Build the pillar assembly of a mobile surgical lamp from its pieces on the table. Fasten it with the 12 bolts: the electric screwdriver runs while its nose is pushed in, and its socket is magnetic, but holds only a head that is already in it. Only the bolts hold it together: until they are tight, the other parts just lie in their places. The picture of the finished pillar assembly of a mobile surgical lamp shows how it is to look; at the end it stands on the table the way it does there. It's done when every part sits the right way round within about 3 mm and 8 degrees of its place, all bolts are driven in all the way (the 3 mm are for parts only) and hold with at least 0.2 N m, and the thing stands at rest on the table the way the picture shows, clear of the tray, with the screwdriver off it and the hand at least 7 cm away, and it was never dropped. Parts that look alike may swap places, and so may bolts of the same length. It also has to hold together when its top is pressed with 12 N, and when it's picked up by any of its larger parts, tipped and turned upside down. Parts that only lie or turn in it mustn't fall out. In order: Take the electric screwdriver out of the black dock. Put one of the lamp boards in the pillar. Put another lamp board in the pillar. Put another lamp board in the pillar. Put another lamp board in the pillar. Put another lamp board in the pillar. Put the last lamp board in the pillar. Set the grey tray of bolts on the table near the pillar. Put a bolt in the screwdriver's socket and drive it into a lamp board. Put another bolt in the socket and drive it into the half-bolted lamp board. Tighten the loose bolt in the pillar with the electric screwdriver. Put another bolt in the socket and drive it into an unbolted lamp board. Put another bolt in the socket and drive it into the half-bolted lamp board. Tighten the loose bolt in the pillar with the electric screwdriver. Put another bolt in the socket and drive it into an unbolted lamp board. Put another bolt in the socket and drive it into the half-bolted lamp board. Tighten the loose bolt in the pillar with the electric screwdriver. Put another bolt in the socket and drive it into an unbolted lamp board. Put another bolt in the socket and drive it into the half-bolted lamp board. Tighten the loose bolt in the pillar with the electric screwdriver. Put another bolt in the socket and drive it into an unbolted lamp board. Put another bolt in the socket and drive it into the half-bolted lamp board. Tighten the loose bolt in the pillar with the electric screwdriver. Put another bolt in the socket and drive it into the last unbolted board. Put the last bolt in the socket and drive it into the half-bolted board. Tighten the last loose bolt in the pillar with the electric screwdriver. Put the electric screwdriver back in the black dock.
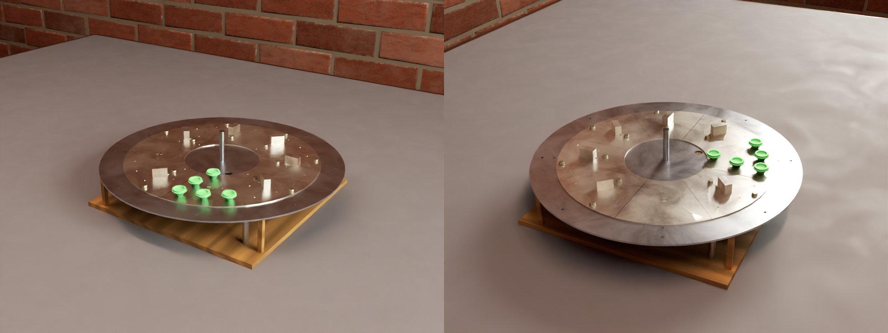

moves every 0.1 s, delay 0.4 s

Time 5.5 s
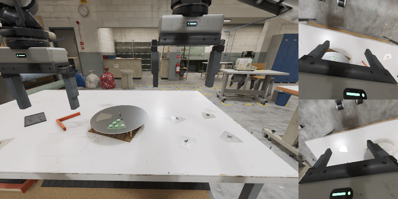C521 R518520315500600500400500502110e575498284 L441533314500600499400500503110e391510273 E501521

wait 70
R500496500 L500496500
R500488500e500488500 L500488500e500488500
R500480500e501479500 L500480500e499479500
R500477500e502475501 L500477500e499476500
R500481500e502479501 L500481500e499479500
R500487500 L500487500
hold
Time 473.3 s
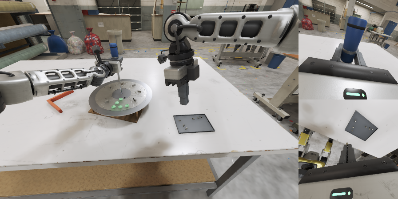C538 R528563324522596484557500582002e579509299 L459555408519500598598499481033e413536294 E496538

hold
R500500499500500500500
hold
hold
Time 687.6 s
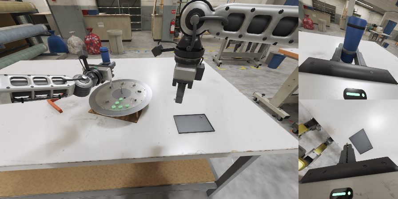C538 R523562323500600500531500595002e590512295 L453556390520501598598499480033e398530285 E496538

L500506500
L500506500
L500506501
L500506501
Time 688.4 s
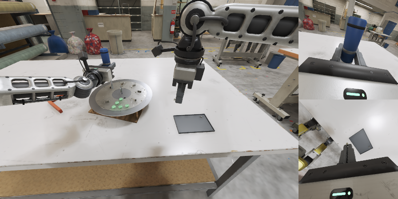C538 R523562323500600500531500595002e590512295 L453557390519500598598499481033e398531285 E496538

hold
hold
hold
L500506500
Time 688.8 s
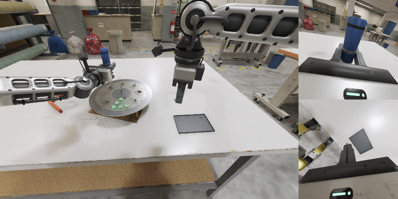C538 R523562323500600500531500595002e590512295 L453557390519500598598500481033e398532285 E496538

hold
hold
hold
hold
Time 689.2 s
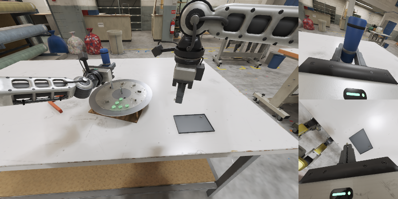C538 R523562323500600500531500595002e590512295 L453557390519500598598499481033e398532285 E496538

hold
hold
hold
hold
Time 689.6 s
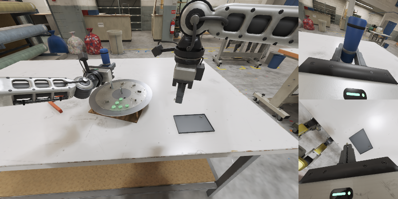C538 R523562323500600500531500595002e590512295 L452557390518500598598499482033e398532285 E496538

L500505501
L500503501
L500502501
L500501501
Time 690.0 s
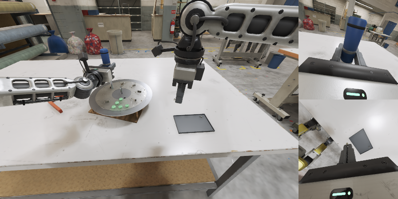C538 R523562323500600500531500595002e590512295 L453557390519500598598500481033e398532285 E496538

L499501501
L499501501
hold
hold
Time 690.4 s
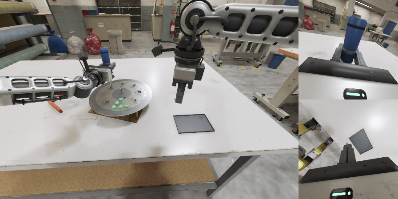C538 R523562323500600500531500595002e590512295 L453556390519500598598500481033e398531285 E496538

hold
hold
hold
hold
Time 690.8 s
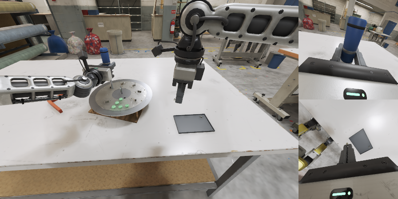C538 R523562323500600500531500595002e590512295 L453556390520500598598499480033e398531285 E496538

hold
hold
hold
hold
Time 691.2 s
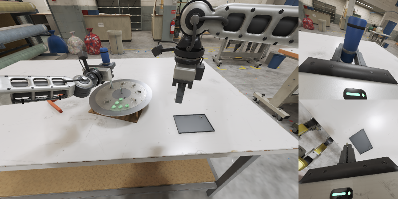C538 R523562323500600500531500595002e590512295 L453556390520500598598499480033e398531285 E496538

hold
hold
hold
hold
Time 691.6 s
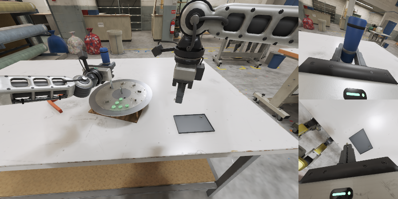C538 R523562323500600500531500595002e590512295 L453556390520500598598499480033e398531285 E496538

L500502500
hold
L502502500500500502500
L503503499500500504500
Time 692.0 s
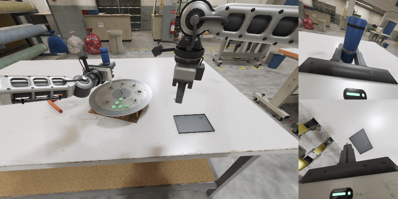C538 R523562323500600500531500595002e590512295 L453556390520500598598499480033e398531285 E496538

L505503499501500506500
L507503498501500507500
L508503498501500508500
L509504498502500509500
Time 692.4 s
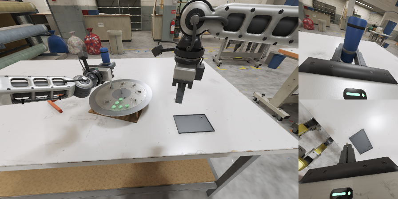C538 R523562323500600500531500595002e590512295 L453556390519501598598501481033e398531285 E496538

L510504498502500510500
L510504499501500510500
L509504499501500509500
L509505498502500509500
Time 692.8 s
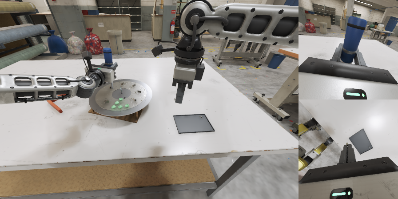C538 R523562323500600500531500595002e590512295 L456556390519500598598511481033e400529287 E496538

L509505498502500509500
L509505499501500509500
L507505499501500507500
L505504499501501506500
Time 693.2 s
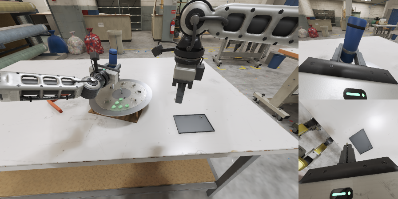C538 R523562323500600500531500595002e590512295 L460557389519500598595524482033e403528289 E496538

L502501500
L500497501
L497491501
L495485501500500499500
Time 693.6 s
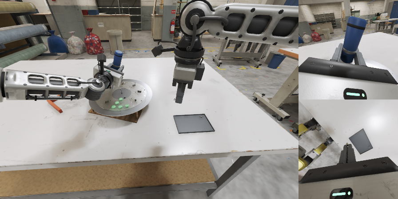C538 R523562323500600500531500595002e590512295 L464558388519500598592535482033e406527290 E496538

L489481502500499496500
L485483504499500492500
L477488506498500489500
L472492507498500486500
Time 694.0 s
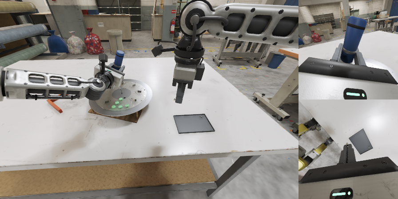C538 R523562323500600500531500595002e590512295 L463556388519501598591536482033e405525289 E496538

L469495507497500485500
L468497507497500486500
L473499506498500489500
L479503505499500491500
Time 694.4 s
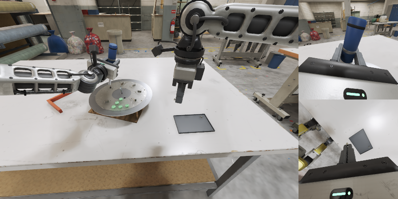C538 R523562323500600500531500595002e590512295 L456550390519501598595524481033e399526285 E496538

L487505503499500494500
L493508502499500497500
L498507501
L499505501
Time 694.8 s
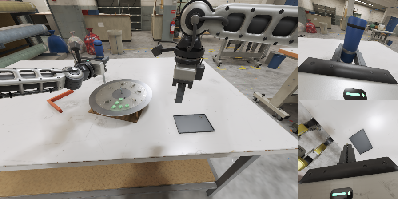C538 R523562323500600500531500595002e590512295 L444550393520501598598504480033e394530282 E496538

L500502500
hold
hold
hold
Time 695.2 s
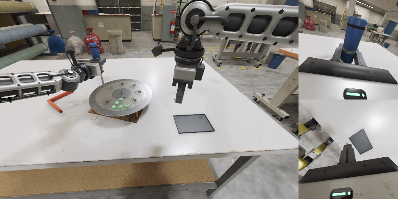C538 R523562323500600500531500595002e590512295 L441553394519501598598500481033e394533281 E496538

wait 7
L500499500500500499500
hold
hold
hold
hold
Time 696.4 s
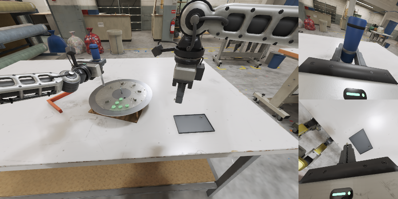C538 R523562323500600500531500595002e590512295 L441553394519501598598500481033e394533281 E496538

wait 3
L500500500
hold
L500501500
L500502500
L500503500
L500504500
L500504500
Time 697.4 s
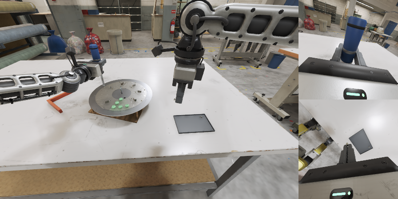C538 R523562323500600500531500595002e590512295 L441554394519501598598499481033e394533281 E496538

L500504500
L500505499
L500506499e501500501
L500507499
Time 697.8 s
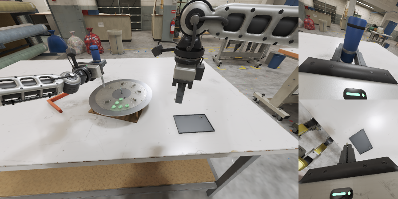C538 R523562323500600500531500595002e590512295 L441555394519500598598499481033e394535282 E496538

L501507500
hold
hold
L500505500
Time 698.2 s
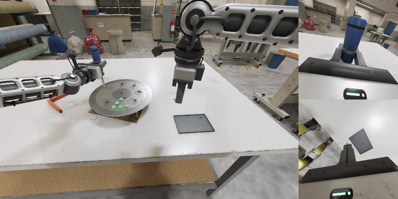C538 R523562323500600500531500595002e590512295 L441556394519500598598499481033e394535282 E496538

L500506500
hold
hold
L500506500
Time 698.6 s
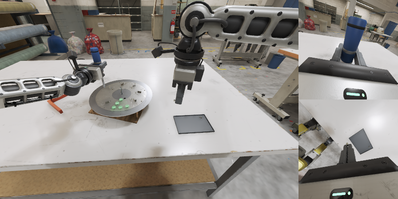C538 R523562323500600500531500595002e590512295 L441557394519500598598500481033e394535282 E496538

hold
hold
hold
L500506500
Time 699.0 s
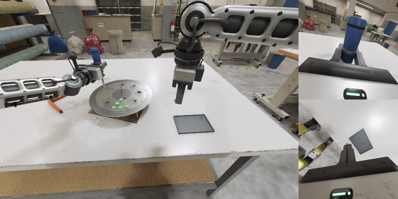C538 R523562323500600500531500595002e590512295 L441557394519500598598499481033e394536282 E496538

hold
hold
L501506500
hold
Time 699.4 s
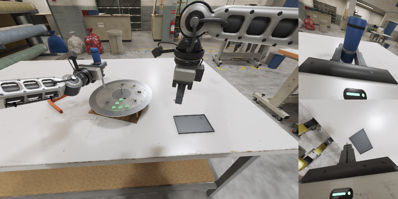C538 R523562323500600500531500595002e590512295 L441557394519500598598499481033e394536282 E496538

hold
L500506500
hold
hold
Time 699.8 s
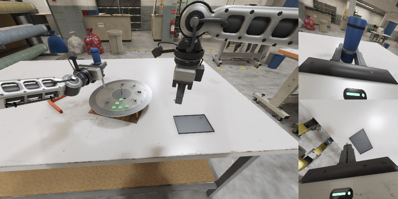C538 R523562323500600500531500595002e590512295 L441557394519500598598499481033e394536282 E496538

hold
hold
hold
hold
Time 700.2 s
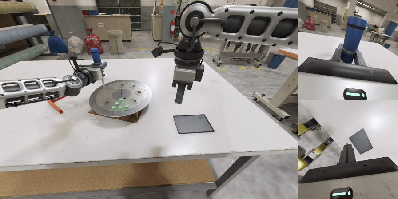C538 R523562323500600500531500595002e590512295 L441557394519500598598499481033e394536282 E496538

L500504500
L500503501
L500502501
L500501500
L500501500
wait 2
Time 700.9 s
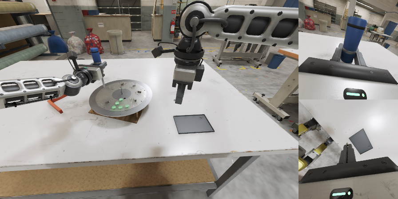C538 R523562323500600500531500595002e590512295 L441557395519500598598499481033e394535282 E496538

hold
hold
hold
hold
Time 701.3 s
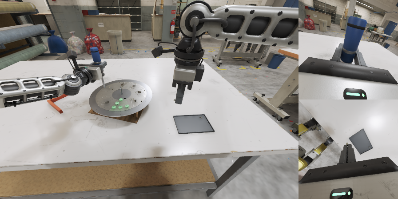C538 R523562323500600500531500595002e590512295 L441557394519500598598499481033e394535282 E496538

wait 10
L498502500500500498500
L495502500499500496500
L493503501499500494500
L492503501498500493500
L491503501498500492500
L491503501498500491500
L490504501498500491500
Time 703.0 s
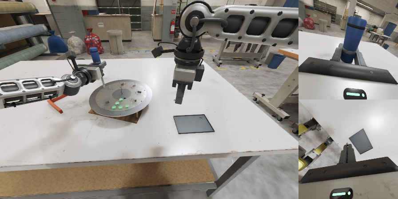C538 R523562323500600500531500595002e590512295 L439557395519500598598495481033e393537281 E496538

L491504502497500491500
L490504502497500491500
L491504502498500491500
L491504502498500491500
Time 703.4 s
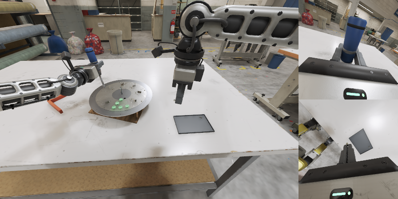C538 R523562323500600500531500595002e590512295 L436557395519499598597483481033e392539280 E496538

L492504502498500492500
L494503501498500494500
L496501501499500496500
L499498500
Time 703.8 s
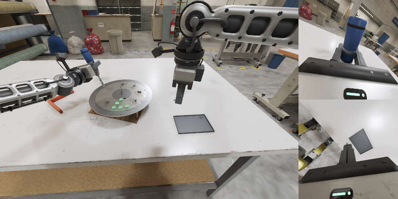C538 R523562323500600500531500595002e590512295 L432558396519500598594470482033e391542279 E496538

L500492500
L501485499
L502478497500500498500
L504477495499500497500
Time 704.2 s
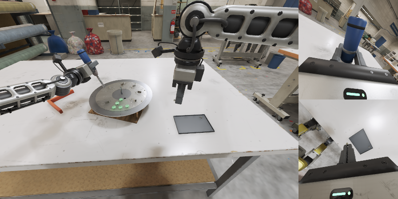C538 R523562323500600500531500595002e590512295 L429559397519500598591462482033e391544278 E496538

L511479490499501495500
L519484483498501491500
L527491475497502488500e494488494
L532497470496502485500
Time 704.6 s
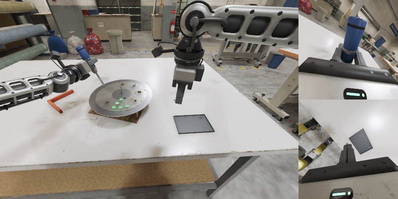C538 R523562323500600500531500595002e590512295 L430553396519500598590461482033e389538277 E496538

L535501467496502483500
L535503467495502482500
L535501467496503482500
L537501466496503483500e501506501
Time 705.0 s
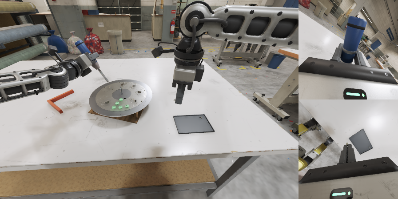C538 R523564323500600500531500595002e590512295 L439549387521501598584448482033e387535275 E496538

L537503466496502483500
L536502465496502482500
L535502465496503482500
L535502465496503483500e508511509
